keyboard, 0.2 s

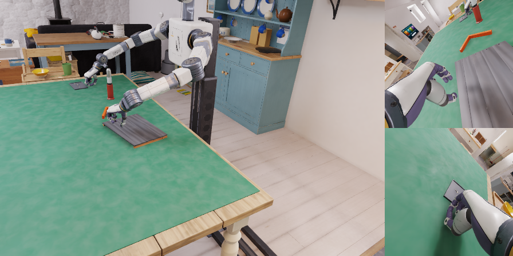R -716 736 1993, -1 100 1, -77 0 -63, 0, tips 18 44 105, 19 53 107, 6 45 62, -10 43 56, -22 41 51. L -338 650 1258, -11 98 13, 83 17 -53, 36, tips 15 -21 125, 23 -72 125, 6 -73 126, -10 -40 66, -21 -39 60. Base. Camera 733, 3 46 89, 100 -6 0

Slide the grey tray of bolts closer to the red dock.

R> thumb 0 1 0 L> x1
